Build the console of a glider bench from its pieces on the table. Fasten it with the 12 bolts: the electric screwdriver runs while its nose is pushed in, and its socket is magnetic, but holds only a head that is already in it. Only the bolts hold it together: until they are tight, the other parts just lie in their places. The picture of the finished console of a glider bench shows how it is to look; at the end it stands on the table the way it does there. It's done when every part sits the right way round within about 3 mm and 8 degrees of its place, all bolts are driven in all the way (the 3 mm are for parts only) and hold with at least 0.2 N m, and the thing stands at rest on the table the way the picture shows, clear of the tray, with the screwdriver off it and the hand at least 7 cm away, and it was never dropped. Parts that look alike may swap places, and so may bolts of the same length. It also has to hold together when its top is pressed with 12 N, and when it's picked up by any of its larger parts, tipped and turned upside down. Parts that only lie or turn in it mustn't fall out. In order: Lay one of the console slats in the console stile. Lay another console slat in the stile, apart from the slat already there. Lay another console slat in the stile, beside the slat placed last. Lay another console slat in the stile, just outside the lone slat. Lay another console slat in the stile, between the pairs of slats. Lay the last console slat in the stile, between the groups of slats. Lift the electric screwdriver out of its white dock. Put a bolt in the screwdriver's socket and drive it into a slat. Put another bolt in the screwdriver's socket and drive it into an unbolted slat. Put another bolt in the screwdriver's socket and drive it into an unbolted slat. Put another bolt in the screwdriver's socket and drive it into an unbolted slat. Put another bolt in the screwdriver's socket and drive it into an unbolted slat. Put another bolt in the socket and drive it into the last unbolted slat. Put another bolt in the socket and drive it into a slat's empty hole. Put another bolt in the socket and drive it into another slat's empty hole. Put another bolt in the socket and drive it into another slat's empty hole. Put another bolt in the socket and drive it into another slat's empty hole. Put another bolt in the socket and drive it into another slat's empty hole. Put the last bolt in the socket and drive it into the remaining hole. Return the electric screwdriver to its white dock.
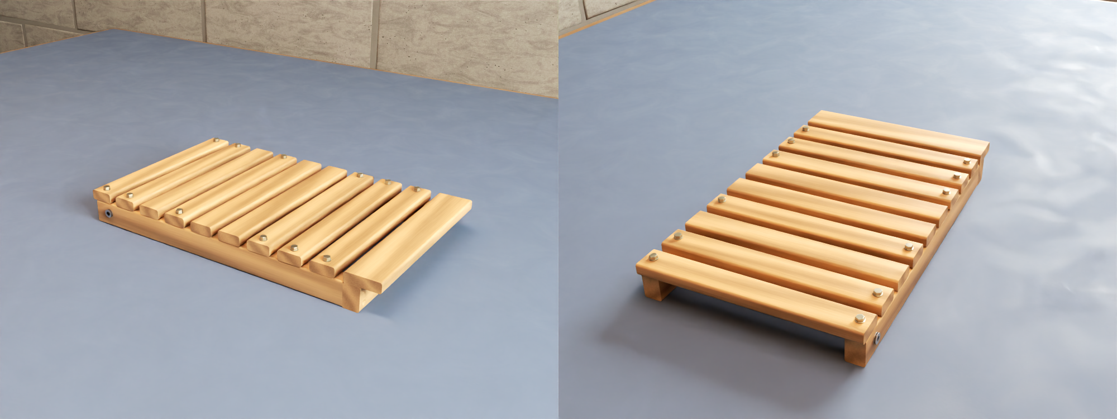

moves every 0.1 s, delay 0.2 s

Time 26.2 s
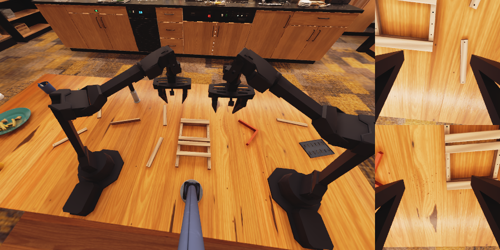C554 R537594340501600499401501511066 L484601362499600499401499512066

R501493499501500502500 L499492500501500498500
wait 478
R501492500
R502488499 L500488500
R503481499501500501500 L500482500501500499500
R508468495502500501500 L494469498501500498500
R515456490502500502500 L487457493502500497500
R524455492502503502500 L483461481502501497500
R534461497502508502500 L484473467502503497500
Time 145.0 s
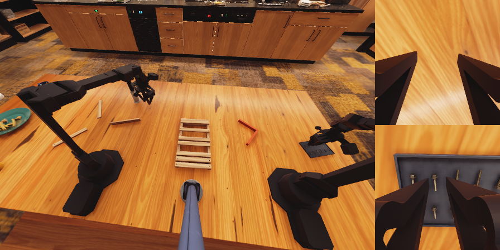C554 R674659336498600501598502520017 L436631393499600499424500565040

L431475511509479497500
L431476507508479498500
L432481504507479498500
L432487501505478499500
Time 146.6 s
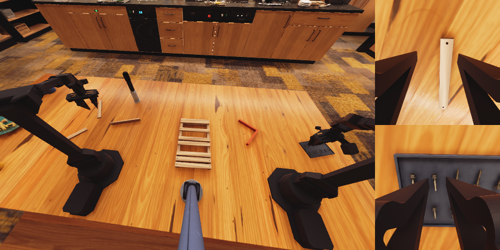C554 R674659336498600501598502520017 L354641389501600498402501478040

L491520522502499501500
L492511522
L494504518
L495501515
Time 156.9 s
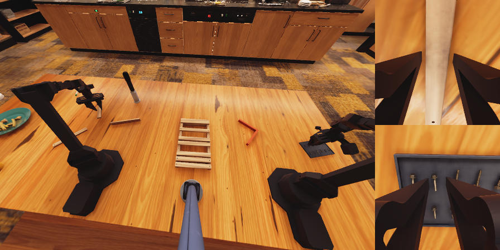C554 R674659336498600501598502520017 L345661406501600497403501476031

L498490505503500501495
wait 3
L497483506503500502500
L497472507504500502500
L497458507505500502500
L497445508506500503500
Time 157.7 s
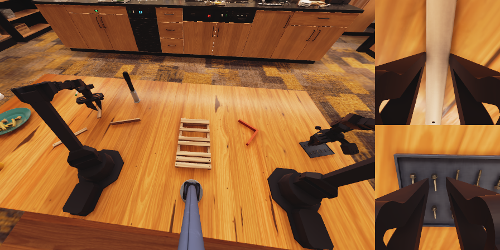C554 R674659336498600501598502520017 L345661406501600497403501476022

L505437512508503503500
L517436517508507503500
L531437523509512504500
L543437526510516504500
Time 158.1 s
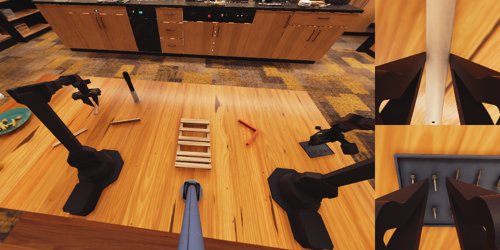C554 R674659336498600501598502520017 L346650406500600499403500476022

L549436525512518504500
L549435522514518504500
L547433518515517504500
L546431514515516504500
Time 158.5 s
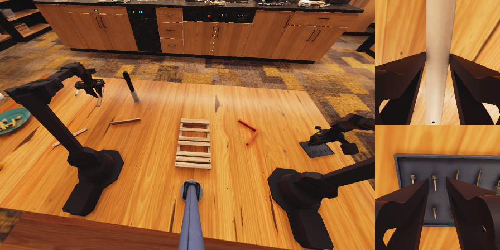C554 R674659336498600501598502520017 L359636413498600505400499493022

L547430510515516503500
L548429507516516503500
L549430504516516502500
L551432501515517502500
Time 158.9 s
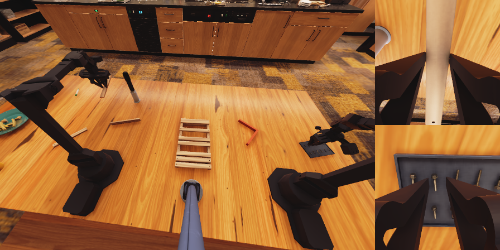C554 R674659336498600501598502520017 L374620417497599517401496511022

L554436499514518501500
L558442497512519501500
L563458499509520501500
L567479502503521501500
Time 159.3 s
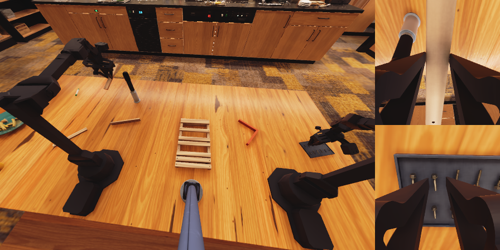C554 R674659336498600501598502520017 L389604417500596528404492528022

L567499505499521502500
L565515507495520503500
L561526507493518503500
L557532505492517503500
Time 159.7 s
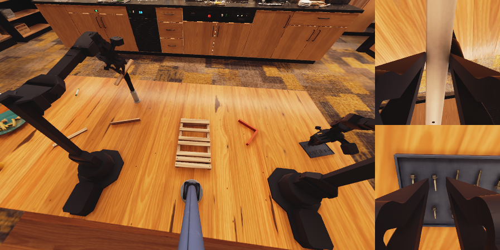C554 R674659336498600501598502520017 L410601418505596529413490549022

L554535503492516503500
L553536501492516504500
L555536497492516504500
L556535493493517504500
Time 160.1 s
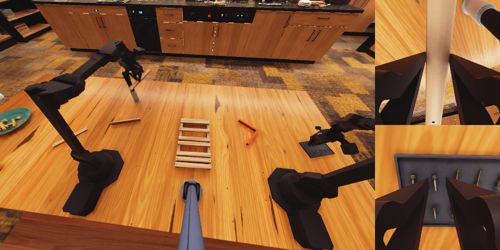C554 R674659336498600501598502520017 L428613419506598517425493565022

L557534488493517504500
L557531485494517503500
L558527481495518503500
L561521476496519502500
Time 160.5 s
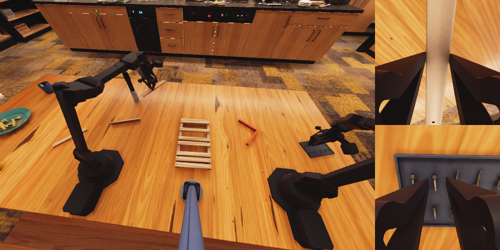C554 R674659336498600501598502520017 L445627416503600506438497578022

L563514471497520502500
L563506468499520501500
L562501464500520500500
L560498462501520500500
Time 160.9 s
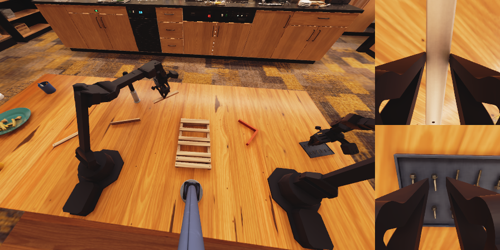C554 R674659336498600501598502520017 L463636408499600500455500590022

L557497459501521499500
L555495457501521499500
L553493454501521499500
L552492451501520499500
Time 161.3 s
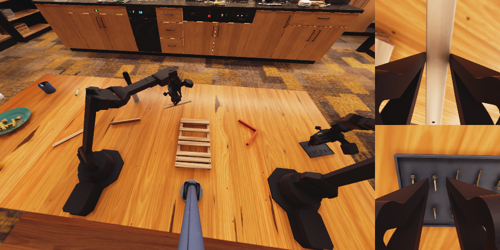C554 R674659336498600501598502520017 L482638395498600499477501597022

L551493448501520498500
L548494446501520498500
L542500450501518498500
L533508459501515499500
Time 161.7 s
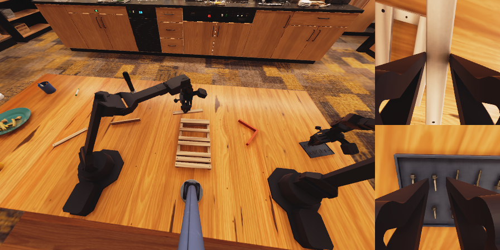C554 R674659336498600501598502520017 L497639379497600499499501600022

L522516474501510499500
L512521492501506498500
L503520503
L498517507
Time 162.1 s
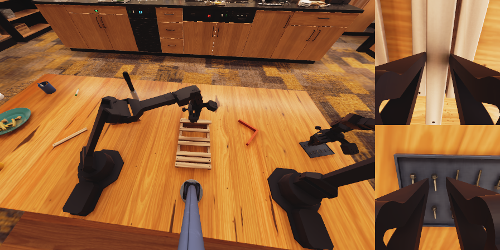C554 R674659336498600501598502520017 L507643366497600499515501599022

L498511507500499499500
L498507505
L499504503
L500501502
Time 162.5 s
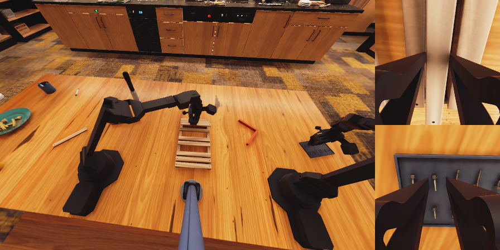C554 R674659336498600501598502520017 L507649367497600499516501599022

L501499502
L501498502
L501494501501500498500
L502489501501500497500
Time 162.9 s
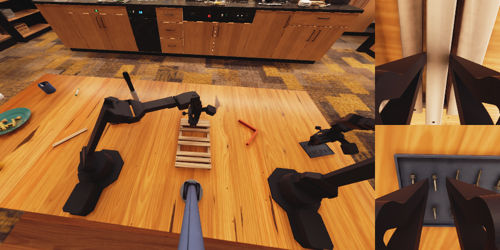C554 R674659336498600501598502520017 L506651367497600499516502599022

L503486501502500496500
hold
hold
hold
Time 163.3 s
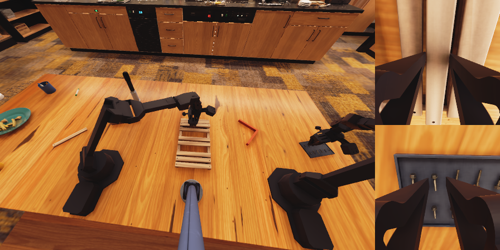C554 R674659336498600501598502520017 L506652367497600499516502599022

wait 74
L503487502501500497500
L501494503501500498500
L501497503
L501499504
L501499504
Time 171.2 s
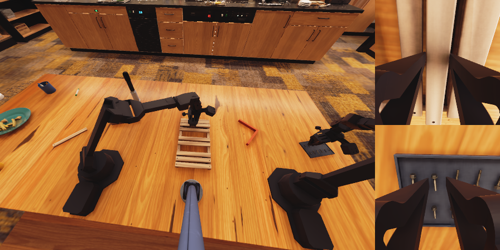C554 R674659336498600501598502520017 L506652367497600499516501599022

hold
L500498503
L501497502500500499514
L501493502501500498500
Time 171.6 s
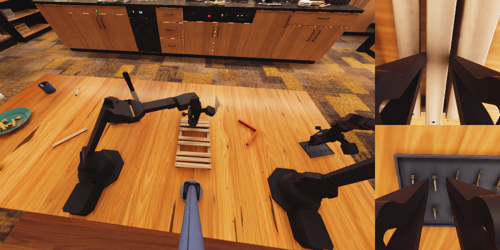C554 R674659336498600501598502520017 L506653368498600499516501599022

L502488502501500497500
L503486502501500497493
L503484502
L504476502502500496500
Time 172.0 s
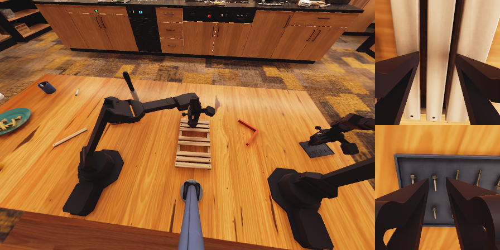C554 R674659336498600501598502520017 L506654368497600499516501599036

L504463502
L504448502503500495500
L503435501
L499423498
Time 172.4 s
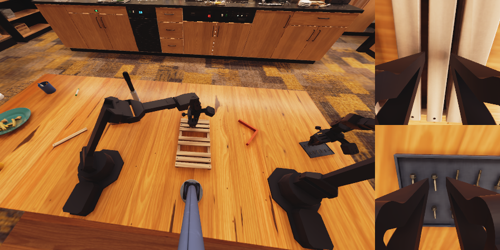C554 R674659336498600501598502520017 L506653367497600499516502599025

L494416495
L488412492
L483411490
L475417494502500496500
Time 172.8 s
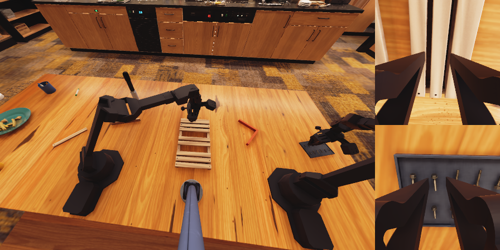C554 R674659336498600501598502520017 L505639367497600499516501599025

L465425503502499496500
L456438518502497497500
L449450535502495496500
L445462544501494497500
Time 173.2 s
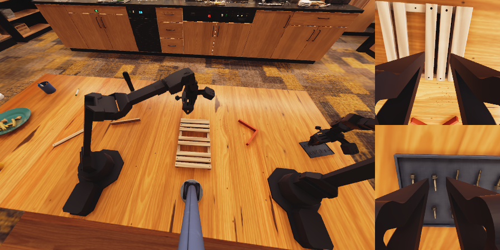C554 R674659336498600501598502520017 L498619364497600499517502599025

L443470547501493498500
L442474545502493498500
L442477542502494498500
L441479540502494497500
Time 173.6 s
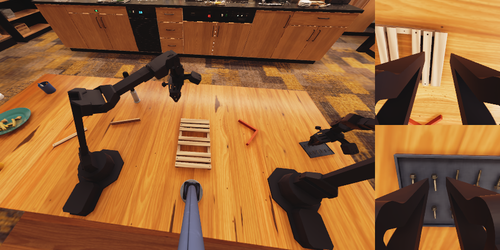C554 R674659336498600501598502520017 L483609377498600499511502599025

L440481539502494497500
L438482537503493497500
L438481536503494497515
L437481532504494497500
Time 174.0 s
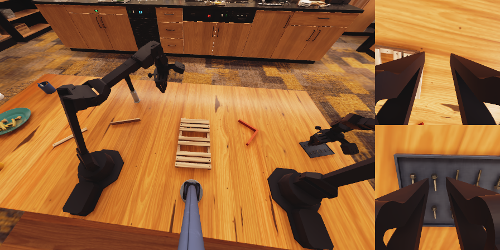C554 R674659336498600501598502520017 L465607391498600498505502600025

L434481528503494498500
L433482523503493498500
L432484520503493498500
L431484516504493498500
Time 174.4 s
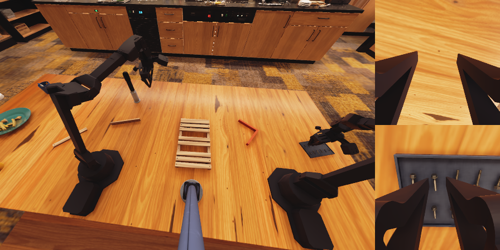C554 R674659336498600501598502520017 L445606403498600498499502600040

L429484513504494498500
L428484509504493499500
L428485505504493499500
L429487503504493499500
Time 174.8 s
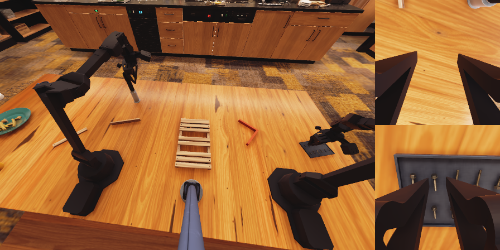C554 R674659336498600501598502520017 L424605409499600497491503600040

L430489501504493499500
L429489498504493499500
L429489493503493500500
L429488489504493500500
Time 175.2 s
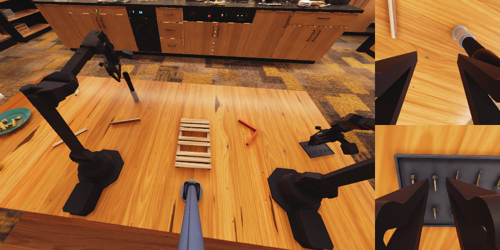C554 R674659336498600501598502520017 L401605412500600497484502599040

L430487485504493500500
L430486481504493500500
L430486477504493500500
L432489474503493500500
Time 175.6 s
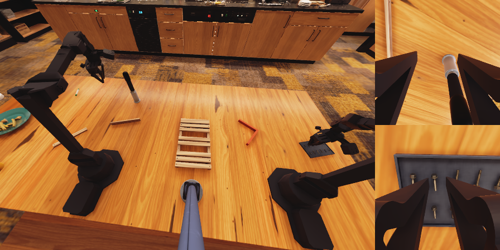C554 R674659336498600501598502520017 L379605410500600497477503597040

L434491471503493501500
L436493468503493501500
L438494464504493501500
L439494460504493501500
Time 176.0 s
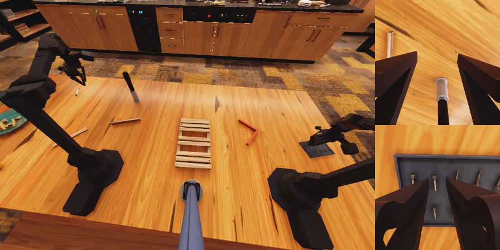C554 R674659336498600501598502520017 L356605403501600497470503595040

L441495457504492502500
L445495454503492502500
L448495452503492502500
L451496449503493502500
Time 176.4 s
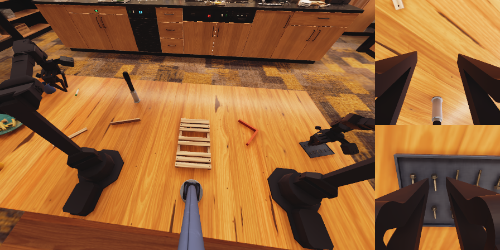C554 R674659336498600501598502520017 L336607391502600498463503593040

L454497448503493502500
L457499445503493502500
L460502442503492502500
L463504440502492502500
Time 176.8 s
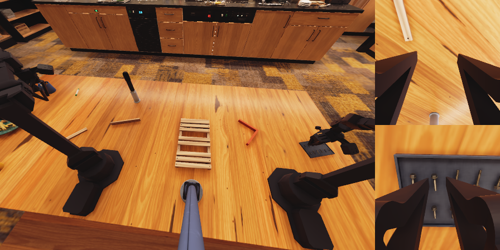C554 R674659336498600501598502520017 L320609376502600498456503590040

L467506438502492503500
L472509439502492503500
L476514439502492503500
L483523444502492503500
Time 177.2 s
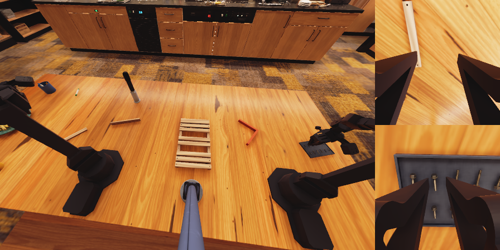C554 R674659336498600501598502520017 L307613357503600498449503586040

L490533452502493503500
L500545471
L510555492501498502500
L518557508
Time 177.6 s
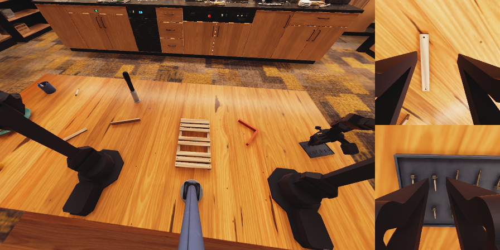C554 R674659336498600501598502520017 L301623339503600499442503581040

L523555516500500501500
L524549517
L523541514
L519528510
